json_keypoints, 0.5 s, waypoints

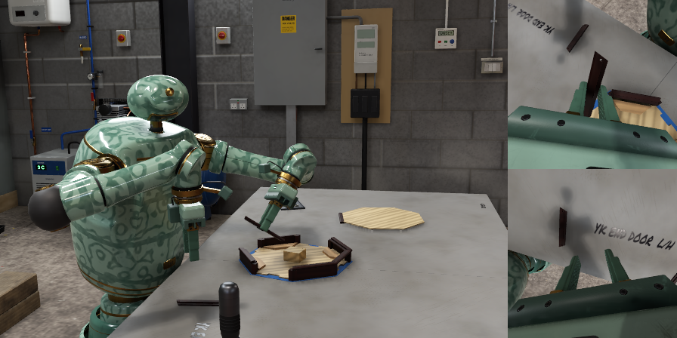R 441 -292 935, -2 6 -100, 72 -69 -5, 44. L 460 26 910, -28 -54 -79, -69 69 -22, 20. Base. Camera 1180 -1370 1373, -46 87 -19, 88 47 -2
{"right": {"points": [442.7, -299.4, 1054.7, 417.6, -270.5, 936.6, 463.6, -314.2, 933.2]}, "left": {"points": [494.5, 90.0, 1005.5, 446.6, 39.5, 905.7, 474.3, 11.5, 914.7]}, "base": [0.0, 0.0, 0.000]}

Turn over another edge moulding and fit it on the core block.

{"right": {"points": [440.4, -300.8, 1051.5, 417.1, -278.7, 931.6, 462.3, -323.3, 931.4]}, "left": {"points": [482.2, 54.7, 984.5, 465.7, 56.4, 864.3, 472.3, 20.5, 868.5]}}
